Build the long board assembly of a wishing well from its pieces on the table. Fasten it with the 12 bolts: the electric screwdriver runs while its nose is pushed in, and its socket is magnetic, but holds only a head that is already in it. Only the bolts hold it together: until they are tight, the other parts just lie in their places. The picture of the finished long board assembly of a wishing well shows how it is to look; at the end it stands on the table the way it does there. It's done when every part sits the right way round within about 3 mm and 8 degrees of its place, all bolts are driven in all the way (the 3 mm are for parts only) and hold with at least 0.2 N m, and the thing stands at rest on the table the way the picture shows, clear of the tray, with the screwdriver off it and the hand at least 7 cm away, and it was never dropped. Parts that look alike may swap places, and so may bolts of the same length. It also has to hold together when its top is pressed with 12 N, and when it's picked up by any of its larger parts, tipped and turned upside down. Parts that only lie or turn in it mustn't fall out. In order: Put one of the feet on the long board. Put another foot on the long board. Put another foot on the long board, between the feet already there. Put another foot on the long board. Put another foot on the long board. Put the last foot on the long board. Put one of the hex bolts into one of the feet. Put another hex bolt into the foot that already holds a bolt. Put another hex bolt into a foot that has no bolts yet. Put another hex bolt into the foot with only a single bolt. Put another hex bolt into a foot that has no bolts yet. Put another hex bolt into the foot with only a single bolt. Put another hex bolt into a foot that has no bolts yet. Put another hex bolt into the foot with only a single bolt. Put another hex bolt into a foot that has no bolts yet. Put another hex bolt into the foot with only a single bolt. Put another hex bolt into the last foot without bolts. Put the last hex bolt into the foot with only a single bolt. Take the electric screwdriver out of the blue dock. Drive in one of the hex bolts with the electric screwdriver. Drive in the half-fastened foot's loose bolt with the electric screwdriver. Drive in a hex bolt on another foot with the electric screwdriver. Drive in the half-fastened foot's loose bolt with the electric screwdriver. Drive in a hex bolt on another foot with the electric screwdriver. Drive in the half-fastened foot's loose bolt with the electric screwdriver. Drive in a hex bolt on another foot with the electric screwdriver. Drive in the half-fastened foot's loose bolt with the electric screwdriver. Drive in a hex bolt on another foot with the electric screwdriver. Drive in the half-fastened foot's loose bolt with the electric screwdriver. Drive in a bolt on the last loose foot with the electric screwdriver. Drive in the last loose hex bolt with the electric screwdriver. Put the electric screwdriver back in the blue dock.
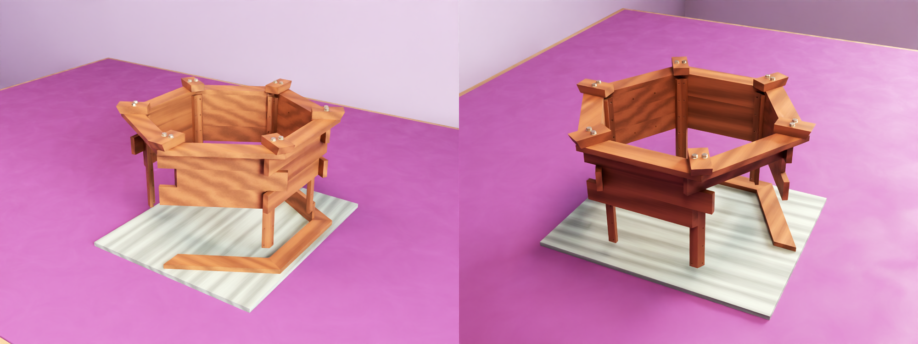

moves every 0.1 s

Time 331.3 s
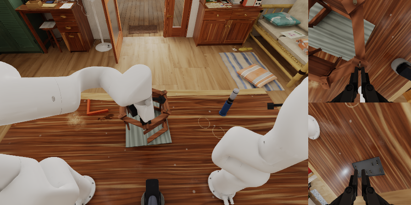C550 R653664343483596476550529582008e589560297 L486645343500600499553499416006e408559275

R522531495514486502500
R521531496514486502500
R520532496514486502500
R518531497514487502500
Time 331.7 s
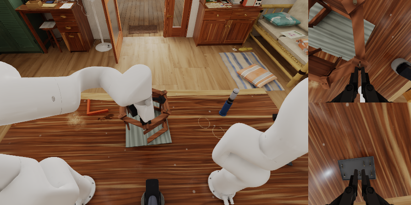C550 R662676341482598491530514594008e594561301 L486645343500600499553499416006e408559275

R515528498513489502500e519506509
R511522499510492501500
R507515500506495500500
R503508501503497500500
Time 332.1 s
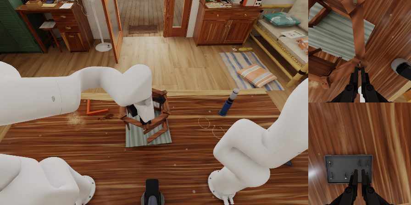C550 R667685341480598502518501598008e600564305 L486645343500600499553499416006e408559275

R501502500
hold
R499500501
hold
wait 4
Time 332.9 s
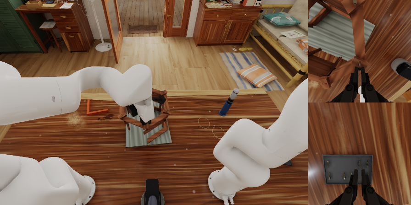C550 R667686341480598503517500599008e601564305 L486645343500600499554499416006e408559275

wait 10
R499501500
R498503500 L501501501
R494507501500499500500 L501502501
R489511502 L501504500
